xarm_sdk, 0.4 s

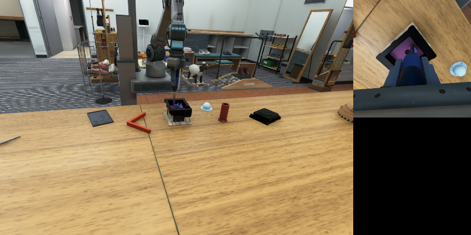R 54 -503 188, 0 0 -100, 62 78 0, 33. Base. Camera -208 -1335 458, 28 84 -47, 95 -29 6
arm.set_servo_cartesian([54.4, -502.5, 187.7, 180.0, -0.1, 141.6])
arm.set_gripper_position(257)
base.move(0.0, 0.0, 0.0)

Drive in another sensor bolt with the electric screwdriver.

arm.set_servo_cartesian([54.4, -502.6, 188.5, 180.1, -0.3, 141.5])
arm.set_gripper_position(180)
base.move(0.1, 0.0, 0.0)
